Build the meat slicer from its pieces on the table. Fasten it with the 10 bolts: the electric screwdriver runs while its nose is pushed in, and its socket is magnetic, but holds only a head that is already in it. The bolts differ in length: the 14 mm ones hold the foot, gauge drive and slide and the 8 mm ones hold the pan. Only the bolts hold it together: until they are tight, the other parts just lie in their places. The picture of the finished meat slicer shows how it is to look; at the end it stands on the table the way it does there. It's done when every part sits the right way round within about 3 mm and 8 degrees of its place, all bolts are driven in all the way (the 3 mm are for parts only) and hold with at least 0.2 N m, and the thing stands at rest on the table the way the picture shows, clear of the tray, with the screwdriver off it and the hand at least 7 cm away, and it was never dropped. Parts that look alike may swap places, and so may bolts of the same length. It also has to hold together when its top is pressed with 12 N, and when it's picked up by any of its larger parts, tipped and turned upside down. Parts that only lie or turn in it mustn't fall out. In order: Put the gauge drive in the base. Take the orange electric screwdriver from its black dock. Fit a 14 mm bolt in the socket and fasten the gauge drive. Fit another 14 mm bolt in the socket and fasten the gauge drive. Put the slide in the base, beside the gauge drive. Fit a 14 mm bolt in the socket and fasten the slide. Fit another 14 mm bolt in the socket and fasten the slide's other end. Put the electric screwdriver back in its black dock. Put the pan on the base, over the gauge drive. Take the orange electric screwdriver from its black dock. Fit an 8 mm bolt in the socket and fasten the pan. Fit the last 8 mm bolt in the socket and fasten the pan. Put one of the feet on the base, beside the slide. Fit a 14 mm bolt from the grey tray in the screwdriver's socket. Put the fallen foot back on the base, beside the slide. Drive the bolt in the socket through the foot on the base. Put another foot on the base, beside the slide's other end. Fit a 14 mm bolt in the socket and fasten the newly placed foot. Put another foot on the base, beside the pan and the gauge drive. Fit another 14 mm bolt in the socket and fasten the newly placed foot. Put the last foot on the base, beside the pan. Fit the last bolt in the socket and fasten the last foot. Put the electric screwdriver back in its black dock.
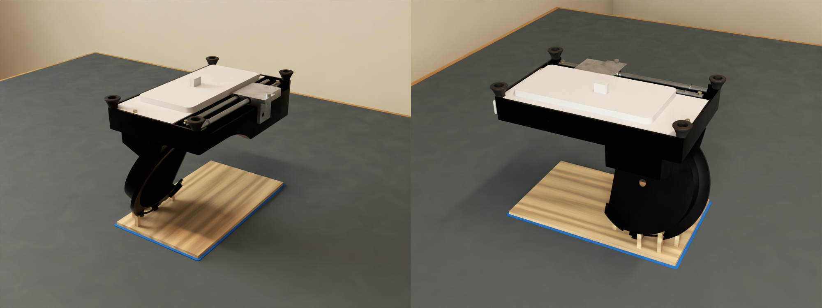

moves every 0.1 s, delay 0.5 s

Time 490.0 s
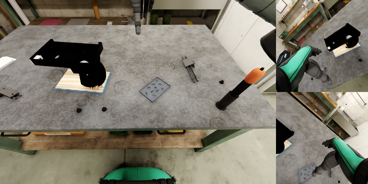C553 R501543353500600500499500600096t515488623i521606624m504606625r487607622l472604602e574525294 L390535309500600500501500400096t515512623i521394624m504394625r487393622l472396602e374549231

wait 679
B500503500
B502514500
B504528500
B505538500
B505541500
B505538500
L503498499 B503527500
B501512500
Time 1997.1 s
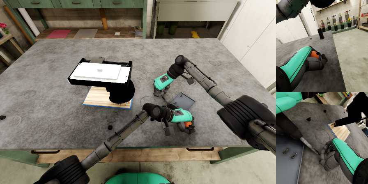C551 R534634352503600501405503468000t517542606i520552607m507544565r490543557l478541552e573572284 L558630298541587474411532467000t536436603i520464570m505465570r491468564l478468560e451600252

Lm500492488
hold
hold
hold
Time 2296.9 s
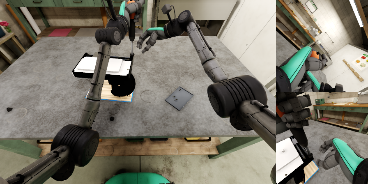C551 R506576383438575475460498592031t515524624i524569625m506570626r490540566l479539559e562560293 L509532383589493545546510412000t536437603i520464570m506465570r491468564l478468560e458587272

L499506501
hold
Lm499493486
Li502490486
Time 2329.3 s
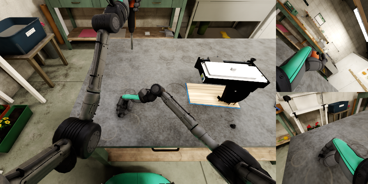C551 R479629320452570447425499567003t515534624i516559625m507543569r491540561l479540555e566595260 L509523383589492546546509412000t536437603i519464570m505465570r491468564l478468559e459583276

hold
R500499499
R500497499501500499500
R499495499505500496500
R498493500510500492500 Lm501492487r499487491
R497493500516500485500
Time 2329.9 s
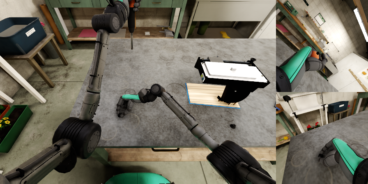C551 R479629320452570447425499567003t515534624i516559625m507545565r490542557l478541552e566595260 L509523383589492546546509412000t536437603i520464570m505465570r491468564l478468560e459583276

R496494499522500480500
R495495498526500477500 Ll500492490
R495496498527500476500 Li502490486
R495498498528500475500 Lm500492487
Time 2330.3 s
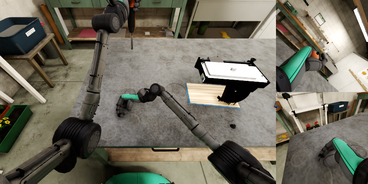C551 R479628320455574450425499566003t515534624i516560625m507545565r490542557l478541552e567595260 L509523383589492546546509412000t536437603i520464570m505465570r491468564l478468560e459583275

R494499498528500475500
R494501498528500475500
R495503498528500475500
R495503498526500478500
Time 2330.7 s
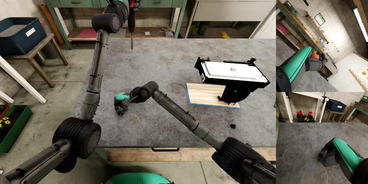C551 R478627321486598484425500566003t515534624i516559625m507545565r490542557l478541552e570593263 L509523383589492546546509412000t536437603i520464570m506465570r491468564l478468559e459583276

R497502499517500486500 Lr500487491
Ll501491490
Rt500506498
Lm499492487
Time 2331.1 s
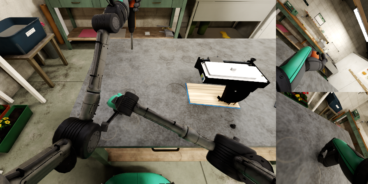C551 R477627322518596520425500567003t515534624i516559625m507545565r490542557l478541552e566593265 L509523383589492546546509412000t536437603i520464570m506465570r491468564l478468559e459583276

hold
Rt501507498
hold
hold
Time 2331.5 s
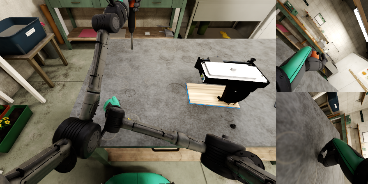C551 R477627323534586538426500567002t516535624i516559625m507545565r490542557l478541552e561593266 L509523383589492546546509412000t536437603i520464570m506465570r491468564l478468559e459583276

Li502491485
hold
Lm500492487
hold
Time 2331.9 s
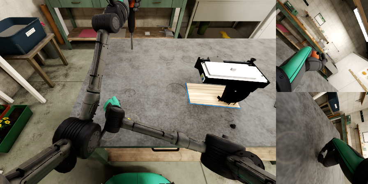C551 R477628323534586538425500567002t515534624i516559625m507545565r490542557l478541552e561593266 L509523383589492546546509412000t536437603i520464570m505465570r491468564l478468559e459583276

hold
hold
Ll500492490
hold
hold
hold
hold
Li501491485
hold
Lm501492487
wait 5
Lm500492487
hold
hold
hold
hold
Lr501487491
Lm499492487
Li502491485
hold
hold
Lr500487491
hold
hold
hold
Lm500492487
hold
Rt501506498
hold
Ll501491491
hold
Lr499487491
hold
hold
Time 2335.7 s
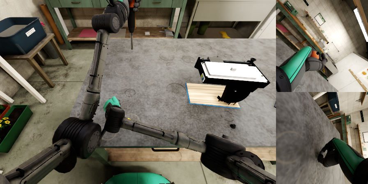C551 R477628323534586538425500567002t516534624i516559625m507545565r490542557l478541552e561593266 L509523383589492546546509412000t536437603i520464570m505465570r491468564l478468559e459583276

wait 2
Ll500492490
hold
Ri501494498 Lm501492487
Rt500503499i500497499
Rt500499500i500501500
Rt500499500
Rt500498500i500502500 Lr500487491
Rt500498500i499502500
Rt500496500i499504500 Lm500492487
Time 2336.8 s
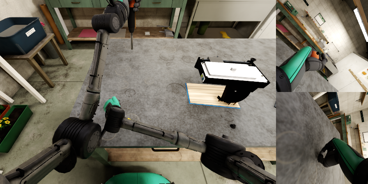C551 R477628323534586538425500567003t516534624i516559625m507545565r490542557l478541552e561593266 L509523383589492546546509412000t536437603i520464570m506465570r491468564l478468559e459583276

Rt500494500i500507500m500498503r500498503l500500502
Rt500494500i500506500m500498504r500497504l500500503
Rm500498505r500499507l500499504
Rm499501506r500500505l501497504
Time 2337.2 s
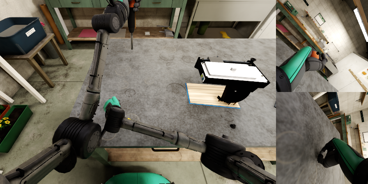C551 R477628323534586538425500567006t516532624i516561625m507545565r490542557l478541552e561593266 L509523383589492546546509412000t536437603i520464570m506465570r491468564l478468559e459583276

Rl501498503 Lm499492488
Rm500501504r500500502l501499503
hold
Rm500500501
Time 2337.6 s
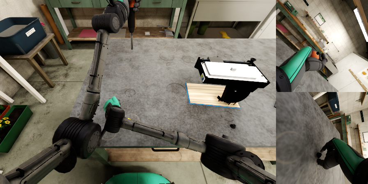C551 R477628323534586538425500567014t515526624i515568625m507543568r490540561l478541554e561593266 L509523383589492546546509412000t536437603i520464570m506465570r491468564l478468559e459583276

hold
Li501491485
hold
Lm500492487
hold
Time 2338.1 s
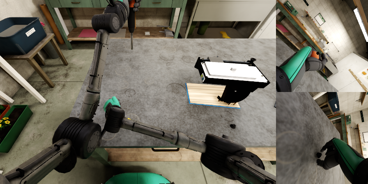C551 R477628323534586538425500567016t515525624i515569626m506543574r490540566l479539559e561593266 L509523383589492546546509412000t536437603i520464570m506465570r491468564l478468559e459583276

hold
hold
hold
hold
hold
hold
Li502491485
Lm501492487
hold
hold
hold
Lr501487491
hold
Lm500492487
hold
Lr500487491
hold
hold
Lm499492487
hold
hold
hold
hold
hold
Lr499487491
hold
hold
Lm500492487
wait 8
Lm501492487
hold
Lr500487491
hold
hold
hold
Lm500492487
hold
Li501491484
hold
hold
hold
Lm499492488
hold
hold
hold
L494499499i502491485e491501501
L485499499e478502503
L472498499e460501505
L461497499500499500500m500492487e445498505
L453497500e436493503
L449496500
L449497500500500501500
L450498500500499501500
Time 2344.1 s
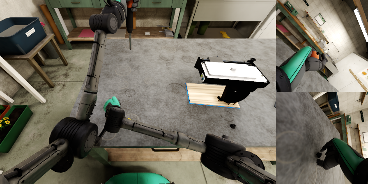C551 R477628323534586538425500567016t515525624i515569626m506543574r490540566l479539559e560593266 L506523383589492546546509412000t536437603i520464570m505465570r491468564l478468559e455583276

R500496500 L449498500
R500492500 L449498499m501492488r501487492
R501487500498500501500 L448498500500499501500
R502484501495500504500t500499500 L449498501
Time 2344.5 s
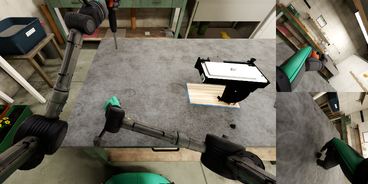C551 R477628323534586538425500567016t515525624i515569626m506543574r490540566l479539559e561593266 L487522383588491547548508412000t536437603i520464570m505465570r491468564l478468559e432582277

R504485504489500510500 L451498501500499500500
R507488506482500516500i500501500 L454498501m500492487
R509492508476500521500t500499500 L465498501e480488492
R510495510472500524500t500499500i500502500 L476497501
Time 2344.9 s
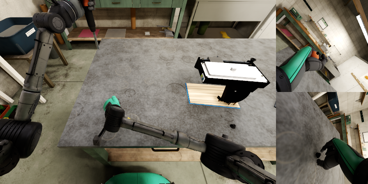C551 R477626323533586538425500567016t515525624i515569626m506543574r490540566l479539559e560593266 L465522384587491548549509413000t536437603i520464570m505465570r491468564l478468559e416579273

R511496511470500526500t500499500 L488498500r500488491
R511497511470500527500t500498500 Li501490486
R510499511472501526500 L500499500499499501500
R508500510474501524500 Lr500488490
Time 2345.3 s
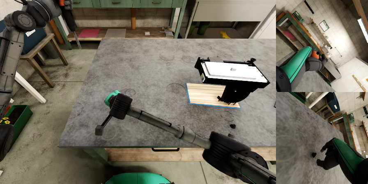C551 R478621324521595523425500567017t515524624i515569626m506543574r490540566l479539559e564592267 L444522385587491549550508414000t536437603i520464570m506465570r491468564l478468560e404574269

R506500507480500519500 L501498499
R504500504486500513500
R503500501492500506500
hold
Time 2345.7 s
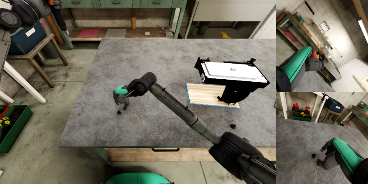C551 R481619327479595476425500566020t515523624i515571626m506543574r490540566l479539559e569592265 L437521385587491549550508414000t536437603i520464570m506465570r491468564l478468560e401572267

Lr499488491
hold
Lm499492486
hold
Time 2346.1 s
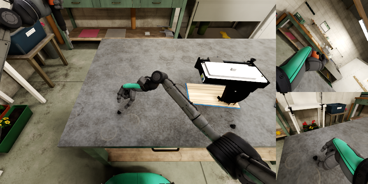C551 R483619329458578454425499567020t515522624i515571626m506543574r490540566l479539559e567592266 L437521385586492550551508414000t536437603i520464570m506465570r491468564l478468559e401572267

Li502490486
R500499500 Lr500488490
hold
Lm500492486
hold
hold
hold
Li502490487
Lm501492486
hold
hold
hold
Li501490487
hold
hold
hold
Lm500492486r501487491
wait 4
Lr500488490
hold
hold
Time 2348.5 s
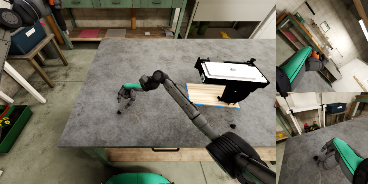C551 R483619329457577452425500567020t515522624i515571626m506543574r490540566l479539559e566592266 L437521385586491550551508414000t536437603i520464570m505465570r491468564l478468559e401572267

hold
hold
hold
hold
hold
hold
Lm499493486r499488490
hold
Li502489488
hold
hold
Lm500492486
hold
hold
hold
hold
Lr500488491
Lm501492486
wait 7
Lr501488490
hold
Li501490487m500492486
hold
Ll501492489
hold
hold
hold
hold
Lr500488491
hold
Li502490487
Lm499492486l500492490
hold
hold
hold
hold
Lm500492486
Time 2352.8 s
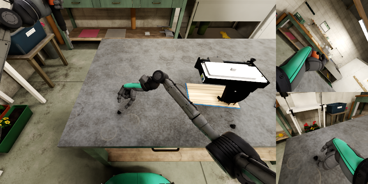C551 R483619329457577452425500567020t515522624i515571626m506543574r490540566l479539559e566592266 L437521385586491550551508414000t536437603i520464570m506465570r491468564l478468559e401572267

Lr499488490
hold
hold
hold
Ll501491490
hold
hold
Lm501492486
hold
hold
hold
Lr500487491
hold
Ll500492490
Lm500492486
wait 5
R499502498 Li501490487
R497505496500501500500
R495511494500502500500 Lr500488490
R493516492500503500500
R493518490500503500500
R493515491
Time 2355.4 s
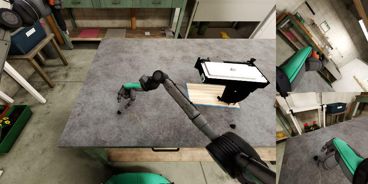C551 R483619328457577452425500567020t515522624i515571626m506543574r490540566l479539559e566592266 L437521385586491550551508414000t536437603i520464570m506465570r491468564l478468559e401572267

R495511493
R497507495
R498503498
Lm499492486
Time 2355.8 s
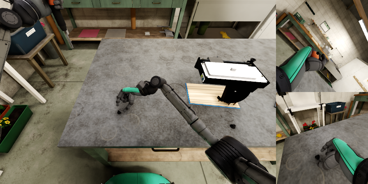C551 R480624326456577453427500569020t515522624i515571626m506543574r490540566l479539559e566594263 L437521385586491550551508414000t536437603i520464570m506465570r491468564l478468559e401572267

R500499500
Rt500502500i500497500
Rt500505500i500495500
Lm500492486
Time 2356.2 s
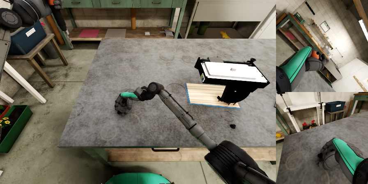C551 R478629323456577454428500569020t515522624i515571626m506543574r490540566l479539559e565596261 L437521385586491550551508414000t536437603i520464570m506465570r491468564l478468559e401572268

Rt500500501i500498499
Rt500501500i500497499m500500499r500500499l500500499
Rm500500498r500500498
Rl500501499
Rm500500498l500501499
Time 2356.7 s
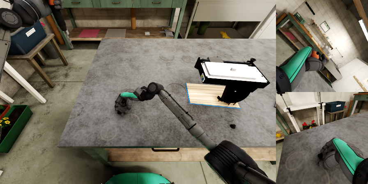C551 R478629324455577454428500569016t515525624i516568626m506543574r490540566l479539559e565596261 L437521385586491550551508414000t536437603i520464570m505465570r491468564l478468559e401572268

Rr500500499
Lm501492486
Lr501487491
hold
hold
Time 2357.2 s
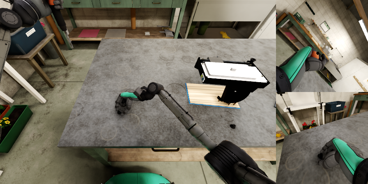C551 R478629324455577454428500569012t515527624i516565625m506543572r490540564l479539558e565596261 L437521385586491550551508414000t536437603i520464570m505465570r491468564l478468559e401572268

hold
hold
Li502490487
Lr500488490
Lm500492486
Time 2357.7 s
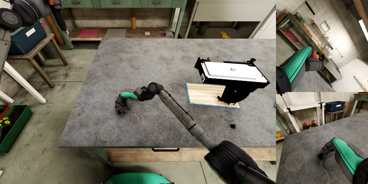C551 R478629324455577454428500569012t515527624i516564625m506543571r490540564l479540558e565596261 L437521385586491550551508414000t536437603i520464570m506465570r491468564l478468559e401572268

hold
hold
hold
hold
hold
Lr499488490
hold
hold
hold
hold
hold
Lm499492486
hold
hold
hold
hold
Lm500492486
Lr500487491
Li501489488
hold
hold
hold
Lm501492486
hold
hold
hold
hold
Li502490487
hold
hold
Lm500492486r501488490
hold
hold
hold
Lr500488490
hold
hold
hold
hold
hold
hold
hold
hold
hold
Lm499492486
hold
Lr499488490
hold
hold
Lm500492486
hold
hold
hold
hold
hold
Lm501492486
Lr500488491
hold
hold
hold
hold
hold
hold
hold
Lm500492486
Lr501488490
hold
hold
hold
hold
Li501490487
hold
hold
hold
Lr500487491
hold
hold
hold
Lm499492486
hold
hold
hold
hold
Lm500492486
Lr499488490
Li502490487
hold
hold
hold
Lm501492486r500488490
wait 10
Lm500492487
hold
Rt500501500i500499500l500500499
hold
Rm500500499r500500499 Lr501487491
Rt500501500
Ri500499500
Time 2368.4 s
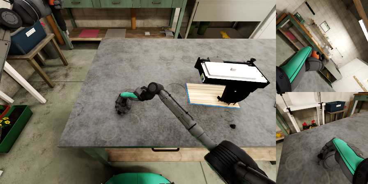C551 R478629324455577454428500569012t515527624i516564625m506543571r490540564l479540558e565596261 L437521385586491550551508414000t536437603i520464570m506465570r491468564l478468559e401572267

hold
Rt500501500
Ri500499500
Lr500488490
Rt500502500i500498500 Lm499492486
hold
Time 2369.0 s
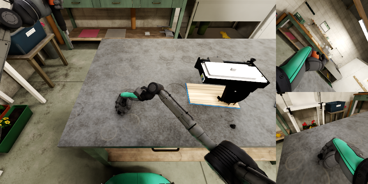C551 R478629324455577454428500569010t516528624i516563625m506543570r490540563l479540557e565596261 L437521385586491550551508414000t536437603i520464570m506465570r491468564l478468559e401572268

hold
Rt500502499i500497499
hold
hold
Rt500503500i500498500 Lm500492486
Li501490487
Lr499488490
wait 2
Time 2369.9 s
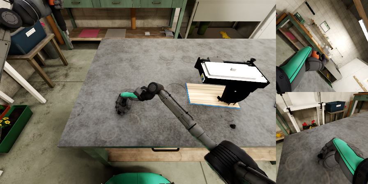C551 R478629324455577454428500569009t516528624i516562625m506543570r490540563l479540557e565596261 L437521385586491550551508414000t536437603i520464570m505465570r491468564l478468559e401572268

R500499499 Lm501492486
R500498499501501499500t499502499
R499496499505501496500
R498493499509500492500
R497493497514500486500i500497499
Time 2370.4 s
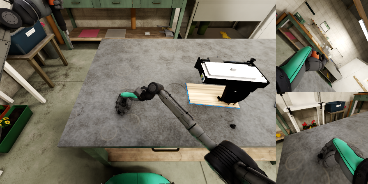C551 R478629324455577454428500569009t516529624i516563625m506543570r490540563l479540557e565596261 L437521385586491550551508414000t536437603i520464570m505465570r490468564l478468559e401572268

R496495495520500481500t501503500
R495497494523500478500
R495498494524500477500 Lr500487491
R494499495525500476500
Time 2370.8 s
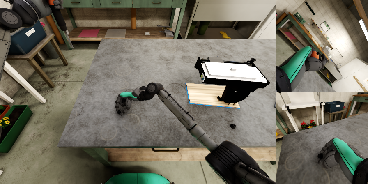C551 R478628324458581458429500570009t515529624i516563625m506543570r490540563l479540557e566596260 L437521385586491550551508414000t536437603i520464570m506465570r491468564l478468559e401572267

R494500495526500476500
R495502495525500476500 Lm500493486
R496503495522500478500
R497504496517500483500
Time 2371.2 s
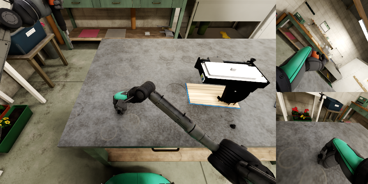C551 R477627323485598484429500570009t515529624i515562625m506543570r490540563l479540557e567595261 L437521385586491550551508414000t536437603i520464570m506465570r491468564l478468559e401572268

R498505497512499488500
R499504499507499494500 Li502490487
R500503499503500498500t500502500i500498500
Rt500501500i500499500 Lr501488490
